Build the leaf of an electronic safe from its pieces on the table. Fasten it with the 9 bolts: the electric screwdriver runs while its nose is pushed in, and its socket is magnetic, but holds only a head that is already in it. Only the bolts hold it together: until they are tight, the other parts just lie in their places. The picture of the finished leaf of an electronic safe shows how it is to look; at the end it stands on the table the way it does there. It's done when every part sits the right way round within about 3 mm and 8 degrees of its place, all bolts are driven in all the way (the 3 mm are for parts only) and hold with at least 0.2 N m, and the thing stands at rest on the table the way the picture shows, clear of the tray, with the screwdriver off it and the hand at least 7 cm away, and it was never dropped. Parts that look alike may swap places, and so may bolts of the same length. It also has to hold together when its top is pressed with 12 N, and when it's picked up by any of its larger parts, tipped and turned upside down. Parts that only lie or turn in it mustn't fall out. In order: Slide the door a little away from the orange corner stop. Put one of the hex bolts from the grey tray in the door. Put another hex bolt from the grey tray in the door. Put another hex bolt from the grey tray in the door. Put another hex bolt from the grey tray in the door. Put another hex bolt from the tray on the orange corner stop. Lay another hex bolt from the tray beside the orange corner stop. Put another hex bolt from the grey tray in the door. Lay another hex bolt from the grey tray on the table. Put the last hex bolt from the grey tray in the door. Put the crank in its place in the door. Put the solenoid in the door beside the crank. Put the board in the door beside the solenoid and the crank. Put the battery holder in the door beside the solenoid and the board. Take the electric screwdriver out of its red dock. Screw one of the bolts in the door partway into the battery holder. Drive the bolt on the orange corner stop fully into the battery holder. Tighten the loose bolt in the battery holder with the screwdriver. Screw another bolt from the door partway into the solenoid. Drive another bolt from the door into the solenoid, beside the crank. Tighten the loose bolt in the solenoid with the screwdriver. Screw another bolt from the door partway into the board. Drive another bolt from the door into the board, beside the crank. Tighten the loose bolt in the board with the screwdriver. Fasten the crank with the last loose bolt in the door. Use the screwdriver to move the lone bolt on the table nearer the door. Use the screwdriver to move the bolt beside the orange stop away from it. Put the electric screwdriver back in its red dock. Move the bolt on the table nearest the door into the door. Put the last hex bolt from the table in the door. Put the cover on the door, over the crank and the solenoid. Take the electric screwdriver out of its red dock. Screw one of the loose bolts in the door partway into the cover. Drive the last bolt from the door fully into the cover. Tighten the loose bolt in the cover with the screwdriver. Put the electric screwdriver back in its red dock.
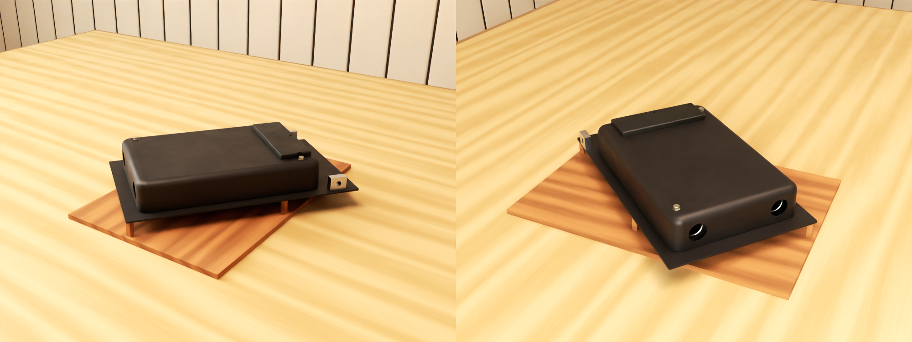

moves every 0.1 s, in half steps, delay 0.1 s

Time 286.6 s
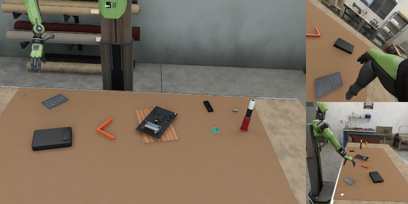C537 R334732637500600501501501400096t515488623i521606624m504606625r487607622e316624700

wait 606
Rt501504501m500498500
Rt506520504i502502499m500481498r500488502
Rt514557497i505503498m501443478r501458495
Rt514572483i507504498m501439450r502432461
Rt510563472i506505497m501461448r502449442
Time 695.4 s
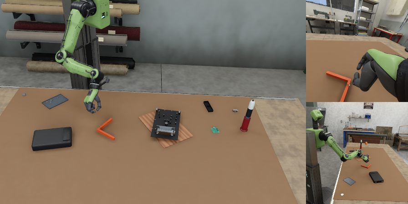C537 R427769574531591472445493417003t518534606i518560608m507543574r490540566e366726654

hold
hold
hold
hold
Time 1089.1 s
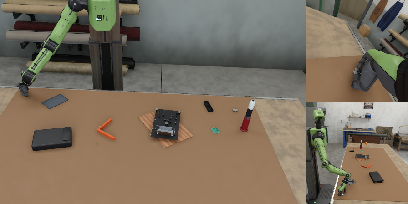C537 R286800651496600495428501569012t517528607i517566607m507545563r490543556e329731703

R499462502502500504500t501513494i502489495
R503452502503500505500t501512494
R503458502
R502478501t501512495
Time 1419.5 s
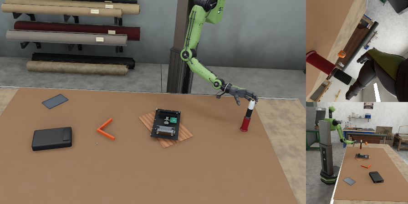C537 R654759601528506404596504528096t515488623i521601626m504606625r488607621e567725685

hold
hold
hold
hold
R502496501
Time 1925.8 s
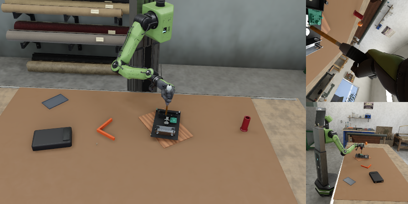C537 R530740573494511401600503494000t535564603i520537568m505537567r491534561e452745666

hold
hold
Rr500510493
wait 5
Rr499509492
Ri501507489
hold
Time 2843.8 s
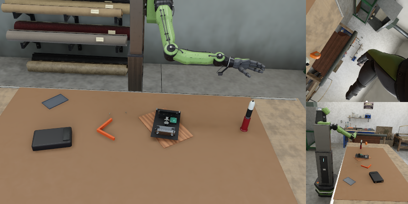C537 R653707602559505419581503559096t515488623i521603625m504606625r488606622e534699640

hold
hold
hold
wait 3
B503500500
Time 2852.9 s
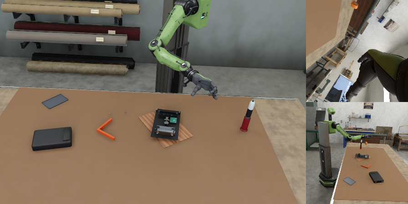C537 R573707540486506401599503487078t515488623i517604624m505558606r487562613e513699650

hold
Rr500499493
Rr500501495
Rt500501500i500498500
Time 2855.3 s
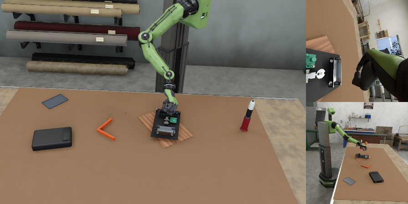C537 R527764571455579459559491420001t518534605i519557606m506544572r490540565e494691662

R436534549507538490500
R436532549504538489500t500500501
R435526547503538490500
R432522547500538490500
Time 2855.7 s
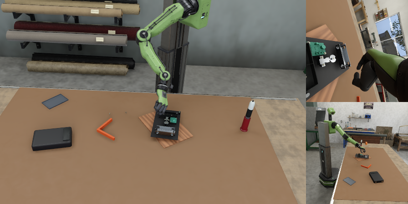C537 R514771581453585475535492407003t518534607i518560607m506544574r490541566e490688664

R434518545497538492500
R436516549495540494500
R436510549494540495500
R435506547491538494500
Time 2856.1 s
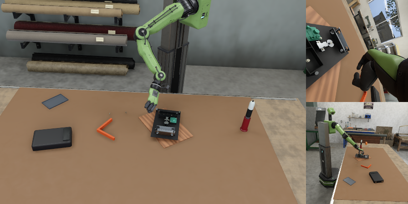C537 R501775591453587487507489401003t518534607i518560607m506544574r490541566e487684665

R434504548488536494500
R430502551486536495500
R430496551483536498500
R433490551482536499500
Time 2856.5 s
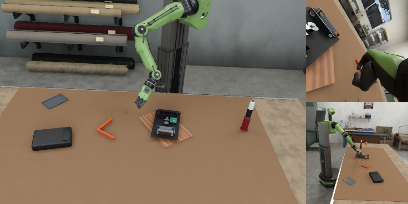C537 R487775600454589492481481404003t518534607i518560607m506544574r490541566e485679666

R435486547479534499500
R432486542476532498500
R431502532483526491500
R434526525491520479500
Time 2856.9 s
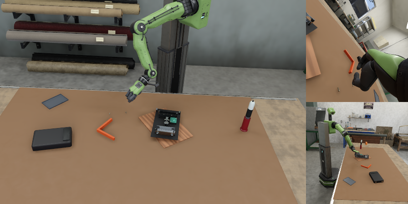C537 R472772610454588490458468415003t518534607i518560607m506544574r490541566e483674666

R447544513501510472500
R467552503510498467500
R485552497513490465500
R494550499513486465500
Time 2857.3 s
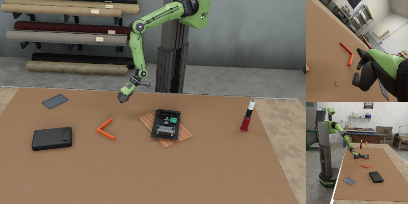C537 R462782613473596493447479418003t518534607i518560607m506544574r490541566e480677672

R501544504512486466500
R504536509512484466500
R506522508507488477500
R504508502504494489500
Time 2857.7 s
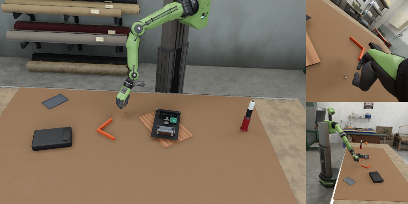C537 R462790614494600500451497413003t518534607i518560607m506544574r490541566e480681675

R503502500500498497500
hold
R500500500
hold
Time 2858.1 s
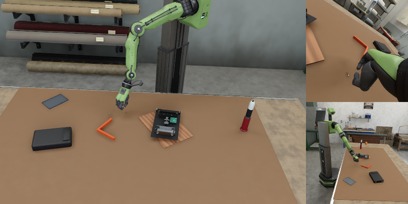C537 R463791614499600501454501411003t518534607i518560607m506544574r490541566e480682676

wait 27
R504508499497504500500
R510520500494508499500
R514528499493508500500
R518528497496506501500
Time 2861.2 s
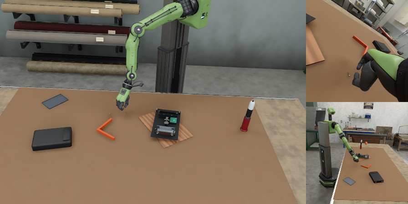C537 R464793614500600499452499412003t518534607i518560607m506544574r490541566e480685678

R515524496
R508520497500498500500
R502516499500494500500
R502514499500494500500
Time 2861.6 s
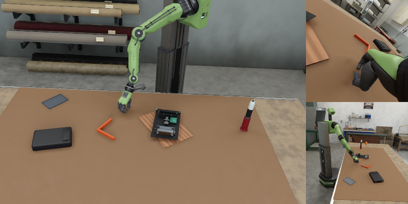C537 R467798614499600497450497413003t518534607i518560607m506544574r490541566e482692681

R503512500500496500500
R503508500
R500504500
hold
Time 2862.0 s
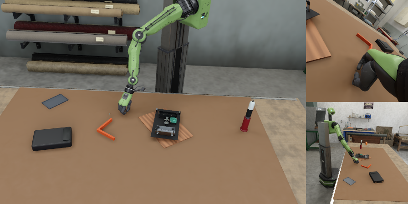C537 R467801614499600498453498412003t518534607i518560607m506544574r490541566e484695682

hold
hold
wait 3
R502502499
hold
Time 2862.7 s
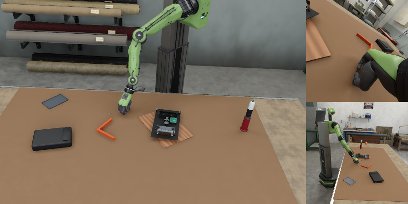C537 R467801614499600498453498412003t518534607i518560607m506544574r490541566e484696682

hold
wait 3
Rt500501500i500499501
Rt500504500i500496501
Ri500495500
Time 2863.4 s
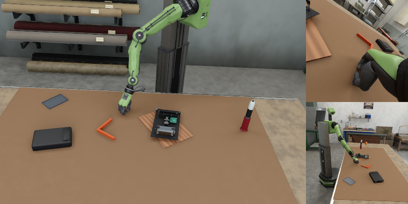C537 R467801614499600497453497412002t518535606i518560608m506544574r490541566e484696682

Rt500503500i500495500
Rt500502500i501495500
R500502500i501495500
Rt500498499i500499499
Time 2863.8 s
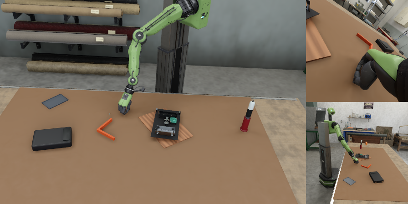C537 R467801614499600497453497412000t518538607i519554608m506543574r490541566e484696682

R501502502t500502498i500496498m500500499r500500499
Rt501504498i501495498m500500497r500500497
Ri501495498m500500497
Rt501504498m500500497r500500497
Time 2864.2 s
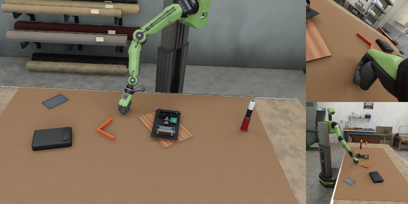C537 R467801614499600497453497412000t518539606i520552607m506544572r490541564e484696682

Rt500503499i500497498m500500497r500500497
Rm500500497r500500497
Rm500500497
Rr500501498
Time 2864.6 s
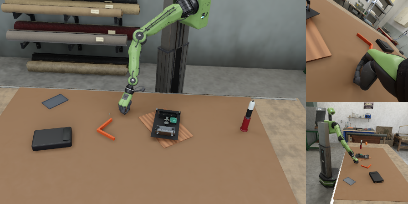C537 R467801614499600497453497412000t518539606i519552608m506544568r490541561e484696682

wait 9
Ri501496498
R500500500
R500494500
R502490499
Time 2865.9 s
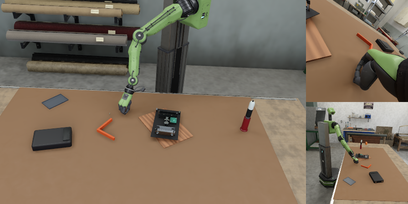C537 R467801614499600497453497412000t518539606i520552608m506544567r490542559e484696682

R500486497
R497480500t500504498
R496472498i500495497m500501499r500500499
R497466500503500500500t501506497i501494496m500501498r500501498
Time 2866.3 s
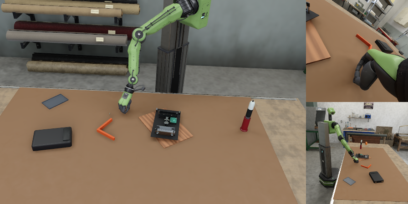C537 R467798613499600498453498412000t518539606i519551608m506544567r490542559e482691680

R502462503503500500500m500501498
R504470505m500500498r500501498
Rm500500498
R501496502500500500500
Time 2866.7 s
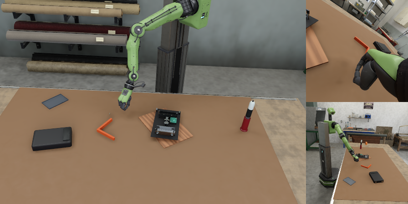C537 R467792613499600499452499412000t518539606i520551608m506545565r490543557e480683676

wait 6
Rr500500499
hold
R500498500
R499482498498506511500
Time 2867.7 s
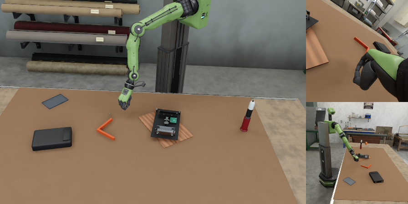C537 R467791614499600499452499412000t518539606i520551608m506545563r490543556e480682676

R500464497493512523500
R509454498489516528500
R518454504487516525500
R529466505481520515500
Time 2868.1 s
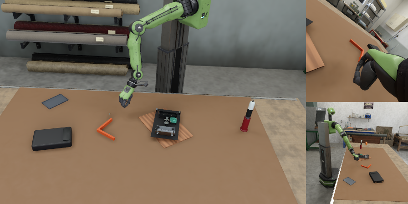C537 R467786613486599495447489416000t518539606i520551608m506545563r490543555e480677672

R539478505478524504500
R549490505476526495500
R552494503478526491500
R556498500479528489500
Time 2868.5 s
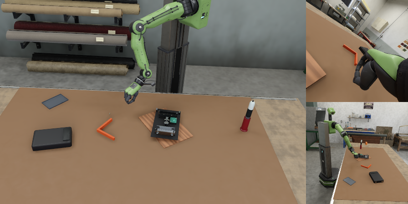C537 R474780613479597484435474428000t518539606i520551608m506545563r490543555e481677671

R557496499479528489500
R560494502479528486500
R561490504480528487500
R565490506482528486500
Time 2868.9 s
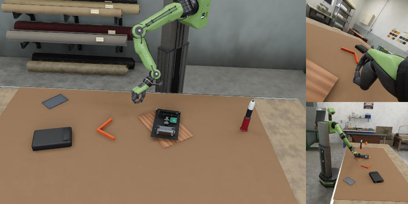C537 R486779613483595473420471447000t518539606i520551608m506545563r490543555e482686675

R566488507482530486500
R567484509483530485500
R572480508483530485500
R574476509483528485500
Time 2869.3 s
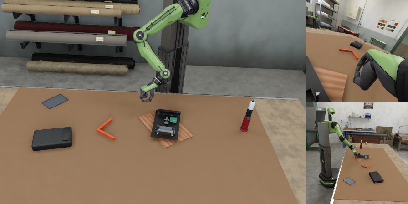C537 R499776614486592464409474469000t518539606i520551608m506545563r490543555e486696678

R576472510485530484500
R576468510485530484500
R575468513487530483500
R571480514491530482500
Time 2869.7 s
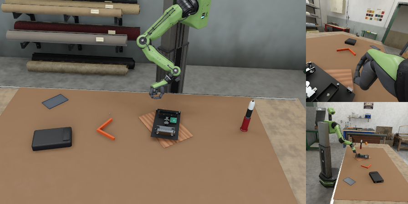C537 R515770616488589457402483492000t518539606i520551608m506545563r490543555e492706679

R565498513497528482500
R543528510502522486500
R516550505507512490500
R502544503
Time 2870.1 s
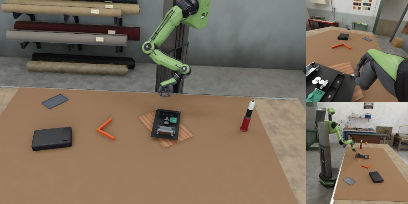C537 R527770619490589456401494512000t518539606i520551608m506545563r490543555e502716680

R501518502503500498500
R501502502
hold
R500500500
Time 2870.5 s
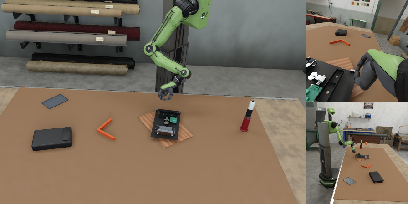C537 R528775619491591459401496513000t518539606i520551608m506545563r490543555e505719682

hold
R500510500
R500526500e500526500
R500540500e499544498
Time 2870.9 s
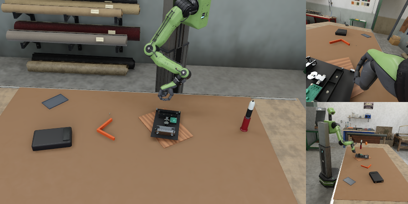C537 R528777619491591459401497513000t518539606i520551608m506545563r490543555e505719682

R501546502e499554498
R503542500e499548498
R500530500
R500512500
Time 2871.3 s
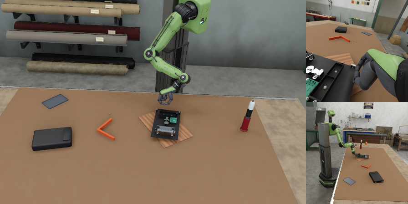C537 R528786619491591459401496513000t518539606i520551608m506545563r490543555e505729682

hold
hold
hold
hold
hold
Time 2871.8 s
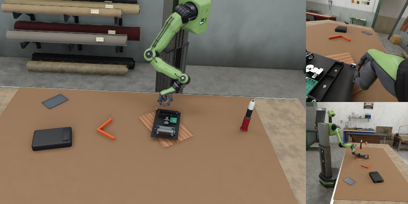C537 R528786619491591459401496513000t518539606i520551608m506545563r490543555e505729682

hold
R500496500
R500494500
R500494500
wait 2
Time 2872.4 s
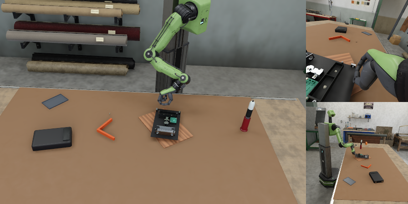C537 R528786619491591459401496513000t518539606i520551608m506545563r490543555e505729682

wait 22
Rt502506497
hold
hold
hold
